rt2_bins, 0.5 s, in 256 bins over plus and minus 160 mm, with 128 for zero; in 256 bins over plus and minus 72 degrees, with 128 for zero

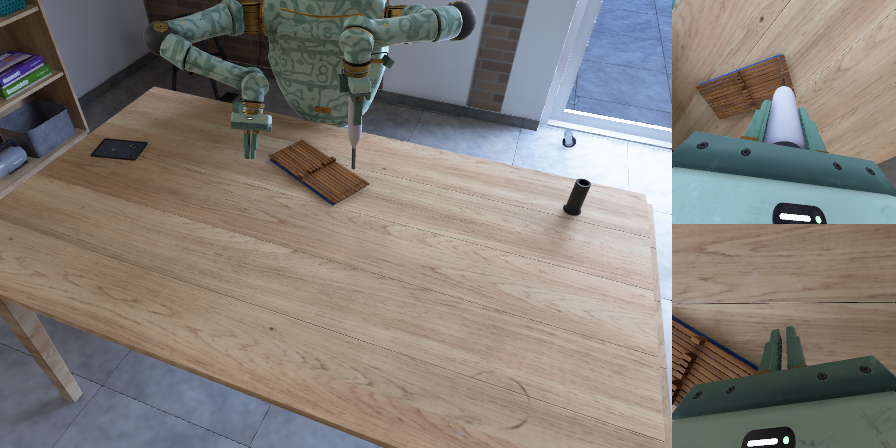R 486 -160 56, 55 2 -84, 2 -100 -1, 9. L 535 157 252, 0 0 -100, 94 35 0, 36. Base. Camera 1688 298 948, -72 -12 -68, -17 99 1

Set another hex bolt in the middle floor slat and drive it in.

0 128 35 127 128 142 112 234 132 125 138 128 128 163 195 128 128 128
